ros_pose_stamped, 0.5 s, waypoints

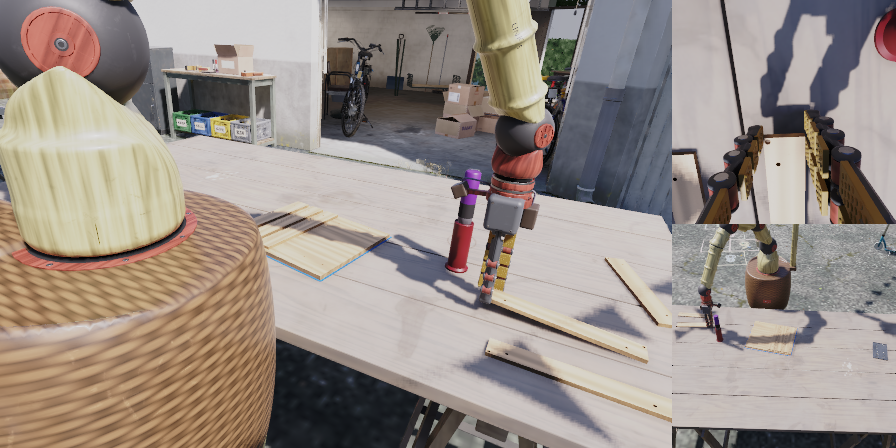R 468 -378 44, 0 0 -100, 100 -5 0, 38. Base. Camera -223 -411 437, 82 41 -41, 46 -89 4
pose: {position: {x: 0.4684, y: -0.3784, z: 0.0440}, orientation: {x: 0.723, y: 0.691, z: 0.000, w: 0.002}}
gripper: {position: 0.0379}
base: {forward: 0.0000, left: 0.0000, turn_left: 0.000}

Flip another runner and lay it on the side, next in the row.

pose: {position: {x: 0.4702, y: -0.3797, z: 0.2381}, orientation: {x: 0.723, y: 0.691, z: 0.000, w: 0.001}}
gripper: {position: 0.0365}
